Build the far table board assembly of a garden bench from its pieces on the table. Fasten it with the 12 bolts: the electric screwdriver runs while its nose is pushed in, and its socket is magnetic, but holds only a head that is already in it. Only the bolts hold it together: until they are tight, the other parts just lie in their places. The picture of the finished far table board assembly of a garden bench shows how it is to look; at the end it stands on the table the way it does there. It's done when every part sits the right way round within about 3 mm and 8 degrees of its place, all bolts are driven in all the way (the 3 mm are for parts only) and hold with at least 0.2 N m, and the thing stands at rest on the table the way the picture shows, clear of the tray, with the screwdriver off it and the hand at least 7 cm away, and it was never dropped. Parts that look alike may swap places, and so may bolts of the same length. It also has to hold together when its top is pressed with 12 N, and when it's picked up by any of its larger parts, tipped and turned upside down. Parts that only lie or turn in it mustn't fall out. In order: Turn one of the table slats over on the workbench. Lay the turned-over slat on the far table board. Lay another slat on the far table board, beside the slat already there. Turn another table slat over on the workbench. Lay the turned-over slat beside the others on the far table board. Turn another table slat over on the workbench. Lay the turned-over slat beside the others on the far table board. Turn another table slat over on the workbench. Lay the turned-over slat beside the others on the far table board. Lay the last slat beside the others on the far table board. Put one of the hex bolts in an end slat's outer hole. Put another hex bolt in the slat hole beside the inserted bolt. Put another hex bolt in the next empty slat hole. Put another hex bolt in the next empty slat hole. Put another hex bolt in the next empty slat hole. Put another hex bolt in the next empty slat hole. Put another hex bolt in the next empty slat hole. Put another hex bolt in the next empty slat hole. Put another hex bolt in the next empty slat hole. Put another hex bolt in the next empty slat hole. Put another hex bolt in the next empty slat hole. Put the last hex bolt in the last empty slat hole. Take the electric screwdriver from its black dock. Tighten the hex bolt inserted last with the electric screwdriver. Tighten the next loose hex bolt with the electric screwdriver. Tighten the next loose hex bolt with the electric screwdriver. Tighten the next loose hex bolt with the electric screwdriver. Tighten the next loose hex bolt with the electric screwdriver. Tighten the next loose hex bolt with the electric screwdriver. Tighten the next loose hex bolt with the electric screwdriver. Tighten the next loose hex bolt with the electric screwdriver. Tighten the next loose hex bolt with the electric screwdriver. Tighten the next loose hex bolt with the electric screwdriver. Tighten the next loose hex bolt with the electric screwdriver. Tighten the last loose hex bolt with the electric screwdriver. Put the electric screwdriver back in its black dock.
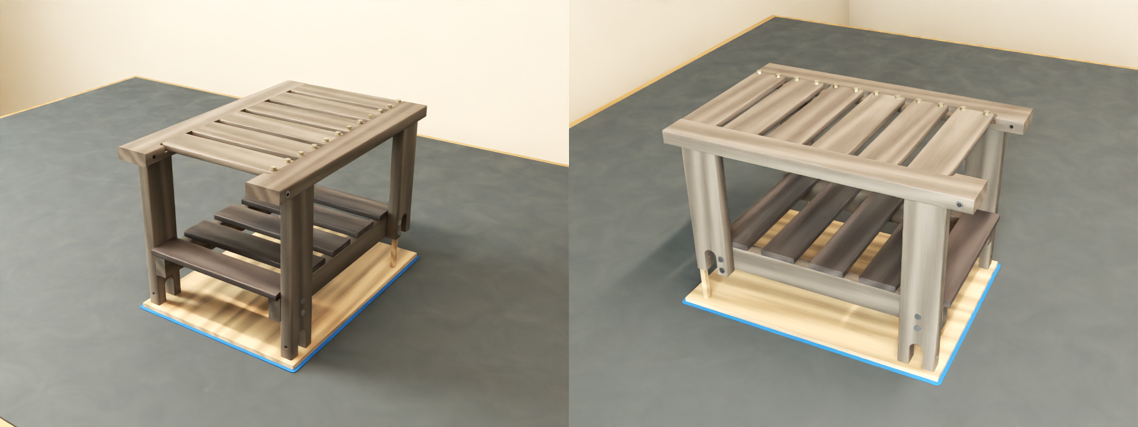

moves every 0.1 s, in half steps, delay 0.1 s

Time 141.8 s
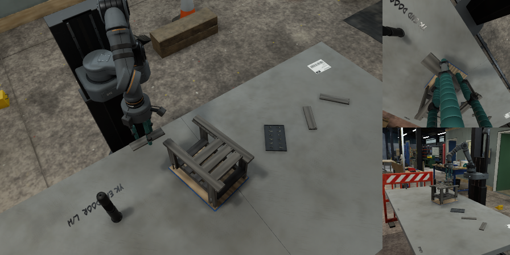C553 R442743425498600498444500583054e432638474

R612504506498488499500
R610508504498488499500
R610512502498486499500
R606520501500488497500
R599526503500488497500
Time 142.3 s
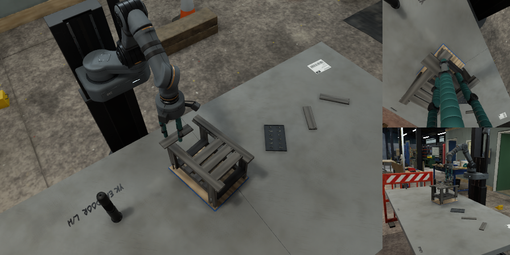C553 R471745426496600497435499576054e447644470

R573528503500490497500
R548530504
R524522501500498497500
hold
hold
